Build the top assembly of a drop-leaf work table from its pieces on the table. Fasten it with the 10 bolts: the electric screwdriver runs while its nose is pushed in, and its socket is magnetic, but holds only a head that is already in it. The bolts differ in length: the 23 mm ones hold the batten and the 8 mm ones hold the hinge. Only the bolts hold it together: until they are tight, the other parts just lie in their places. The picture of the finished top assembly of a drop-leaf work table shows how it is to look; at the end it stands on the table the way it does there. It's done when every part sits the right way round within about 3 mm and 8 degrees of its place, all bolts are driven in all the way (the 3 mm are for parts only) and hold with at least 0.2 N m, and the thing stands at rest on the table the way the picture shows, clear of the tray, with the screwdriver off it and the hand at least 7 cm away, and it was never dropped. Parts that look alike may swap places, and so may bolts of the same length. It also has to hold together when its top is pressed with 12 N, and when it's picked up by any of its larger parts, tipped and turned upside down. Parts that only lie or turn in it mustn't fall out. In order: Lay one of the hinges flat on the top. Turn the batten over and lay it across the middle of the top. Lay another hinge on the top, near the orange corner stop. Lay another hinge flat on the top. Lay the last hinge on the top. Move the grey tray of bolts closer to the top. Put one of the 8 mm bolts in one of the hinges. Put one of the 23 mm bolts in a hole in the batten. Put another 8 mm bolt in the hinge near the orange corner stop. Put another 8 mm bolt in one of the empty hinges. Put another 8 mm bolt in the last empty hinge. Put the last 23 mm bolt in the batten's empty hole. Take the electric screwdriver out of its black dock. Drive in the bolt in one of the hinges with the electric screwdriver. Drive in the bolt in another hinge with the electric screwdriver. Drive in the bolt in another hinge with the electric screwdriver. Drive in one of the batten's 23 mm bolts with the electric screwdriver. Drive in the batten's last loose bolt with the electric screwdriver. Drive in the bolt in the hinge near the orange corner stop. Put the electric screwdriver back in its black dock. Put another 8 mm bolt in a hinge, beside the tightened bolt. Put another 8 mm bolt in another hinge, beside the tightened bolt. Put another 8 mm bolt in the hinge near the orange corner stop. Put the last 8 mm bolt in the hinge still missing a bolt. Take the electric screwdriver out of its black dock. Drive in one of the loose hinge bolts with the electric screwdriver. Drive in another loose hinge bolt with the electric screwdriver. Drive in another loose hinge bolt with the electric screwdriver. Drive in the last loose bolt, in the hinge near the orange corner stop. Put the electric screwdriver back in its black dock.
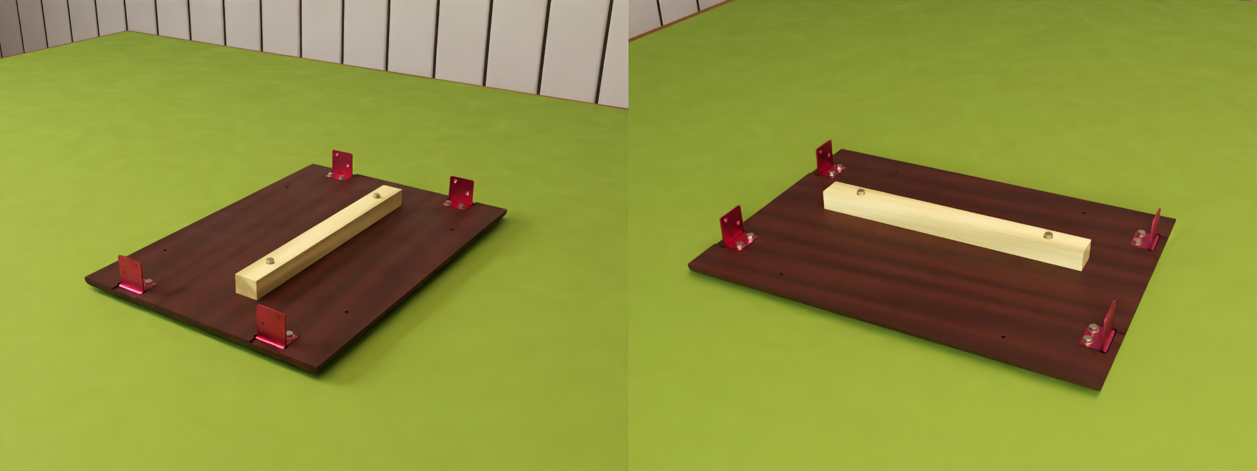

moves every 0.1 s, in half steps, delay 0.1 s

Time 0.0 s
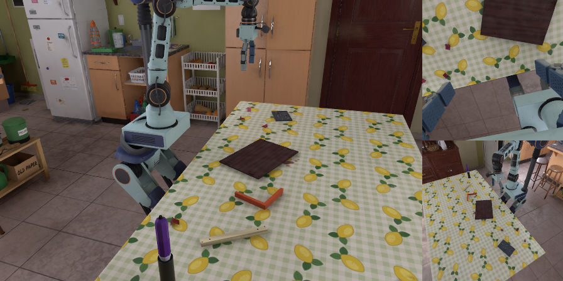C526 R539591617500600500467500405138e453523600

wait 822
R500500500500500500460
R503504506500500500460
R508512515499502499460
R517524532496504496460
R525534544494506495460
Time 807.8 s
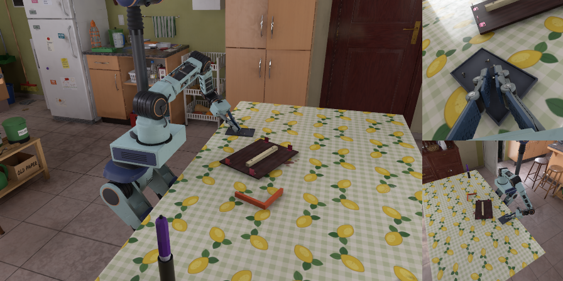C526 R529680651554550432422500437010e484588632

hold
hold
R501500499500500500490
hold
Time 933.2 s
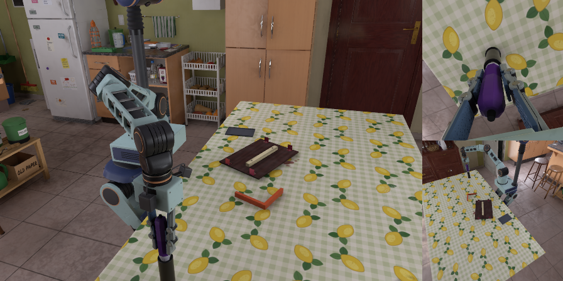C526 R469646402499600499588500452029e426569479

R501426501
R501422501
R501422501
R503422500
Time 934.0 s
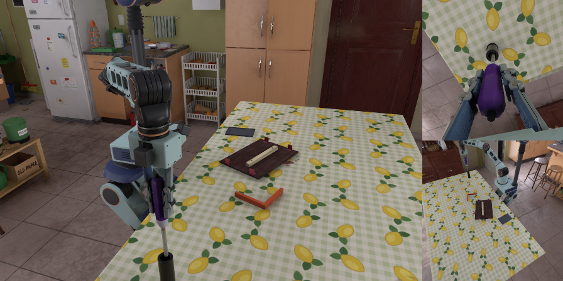C526 R470619403500600499588500452029e434563482

R516470547494474497500
R523484570494462497500
R525492582493454496500
R525496582491448498500e446452559
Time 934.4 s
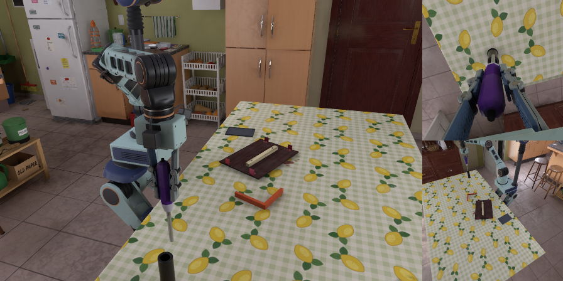C526 R472614410501600496594498465029e427554490

R526498581493446499500
R529500578492444500500
R527500574492442500500
R524500571490442502500
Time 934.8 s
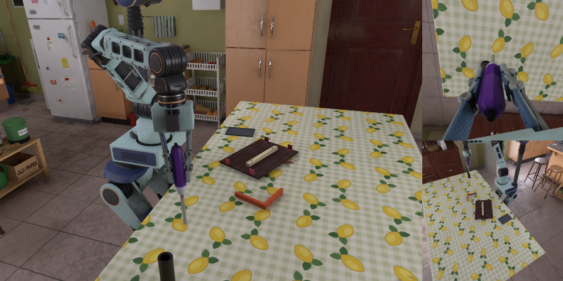C526 R479614430505599489599497510029e417544503

R524502568489440503500e465484538
R524504568489440503500
R523504567490440505500
R523502564489440506500
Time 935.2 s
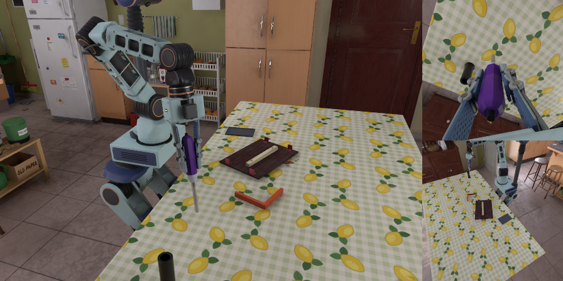C526 R484615444508598483588501548029e410539513

R523504564489440509500
R521506563489440509500
R520506561489440509500
R517506562489440512500
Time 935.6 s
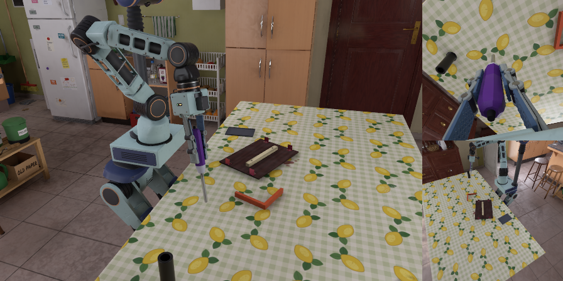C526 R489616458511597478557512581029e404539517

R517506562488440513500
R520506561491438513500
R518504560492440515500
R518504560492440515500
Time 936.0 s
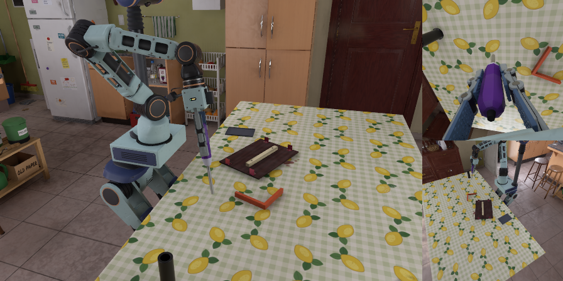C526 R493618471513596474514524596029e400543515

R517504562492440515500
R515504560492440515500e503512479
R515506560494440516500
R517506562495440517500
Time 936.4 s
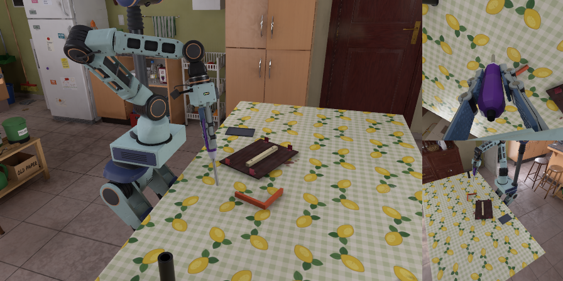C526 R497619486515596474461529587029e399546511

R517506562496440516500
R516506563496440516500
R514506564498438514500e524510473
R513504566498438514500
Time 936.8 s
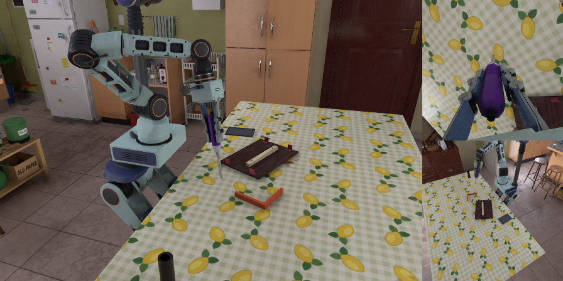C526 R501620499514596477423525559029e404548504

R513504563499440516500
R513506563501440514500
R514508567502440513500
R512506570502440513500
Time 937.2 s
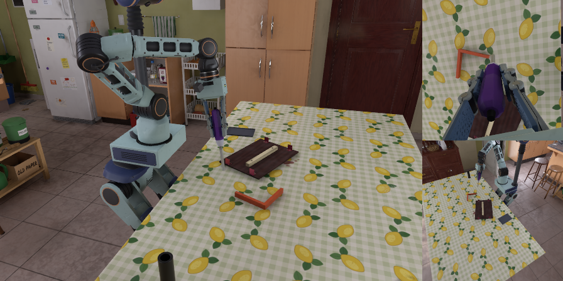C526 R504622513513598482403516517029e412550498

R513508569503440511500
R514508570505440513500e558510478
R515510573506442511500
R516512574506442508500
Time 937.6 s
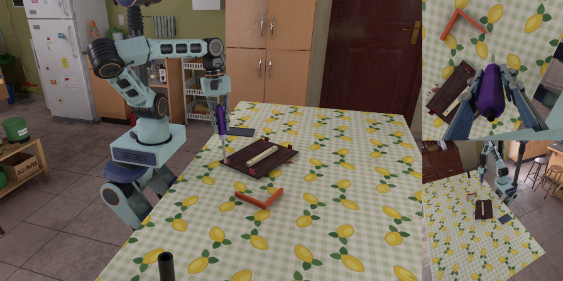C526 R507624528510599489404506471029e424553492

R516516577506442505500
R516518580506444505500
R518524581507448504500e579508497
R516530580510450504500
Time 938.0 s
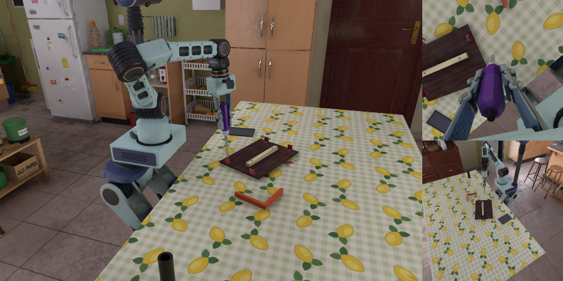C526 R511628545507600497425503434029e441555488

R513538566509458502500
R509542546504470501500
R504536525503482500500
R500524508
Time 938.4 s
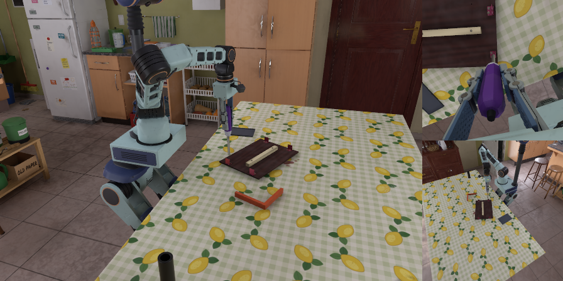C526 R514636560504600503450505414029e457558489

R499510499
hold
hold
hold
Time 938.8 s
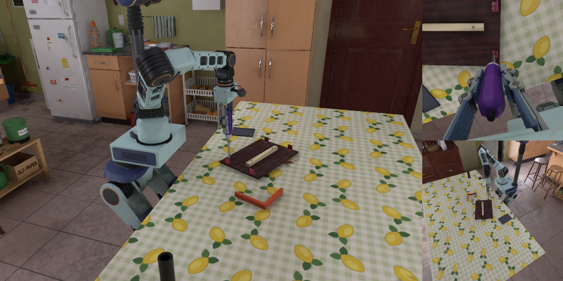C526 R514639561505600504452506412029e458559488

hold
hold
R500500500
hold
R500498500
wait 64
R496504502500500497500
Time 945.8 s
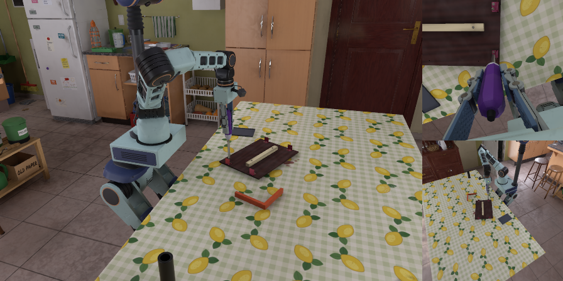C526 R514640561505600504452506412029e458559488

R489512506498500496500
R486516509498500493500
R485518511498500493500
R489512506
